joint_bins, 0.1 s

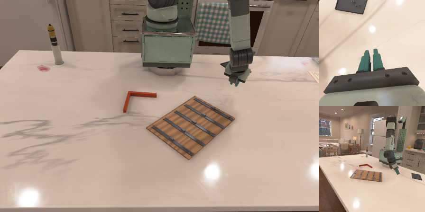R joints -35 56 4 107 42 42 37, 249 307 71, -50 25 -83, 57 82 -10, 13. Camera 1155 -93 649, -78 5 -62, 3 100 4

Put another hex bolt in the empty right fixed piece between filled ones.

133 130 138 129 124 124 105 34
